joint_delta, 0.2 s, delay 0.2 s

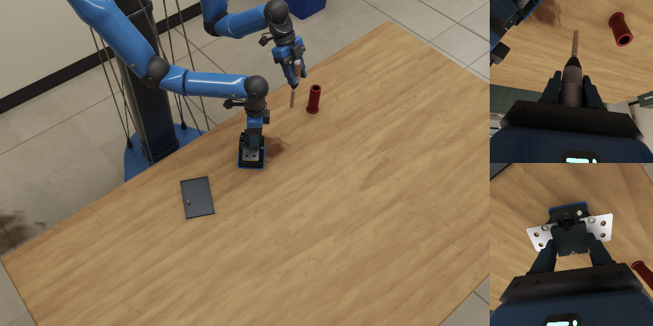R joints -36 24 74 0 -99 -11, 483 81 116, -1 0 -100, -74 68 0, 60. L joints 7 -1 132 1 -103 -2, 478 261 265, 46 4 -89, -8 100 1, 39. Torso joints 742. Base. Camera 1242 -577 1359, -45 37 -81, 64 77 -1

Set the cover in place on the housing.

R497524452493493502490 L499500502500498500462
